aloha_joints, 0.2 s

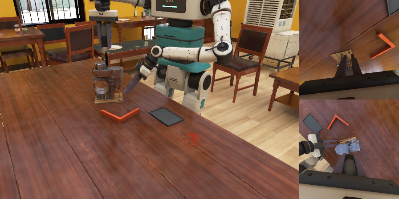R joints 98 26 -88 84 -84 95 29, 510 -114 287, 2 1 -100, 50 -87 0, 30. L joints 47 32 -78 106 -147 55 -148, 476 -4 63, 43 -43 -79, 71 70 0, 17. Torso joints 409. Base. Camera 1214 818 553, -67 -60 -44, -67 74 1
[0.824, 0.550, -1.367, 1.853, -2.567, 0.959, -2.578, 0.13, 1.708, 0.457, -1.542, 1.473, -1.466, 1.657, 0.502, 0.24, 0.409, 0.000, 0.000, 0.000]

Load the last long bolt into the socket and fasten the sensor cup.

[0.825, 0.550, -1.367, 1.851, -2.565, 0.959, -2.579, 0.13, 1.699, 0.458, -1.545, 1.478, -1.471, 1.645, 0.504, 0.00, 0.408, 0.000, 0.000, 0.000]
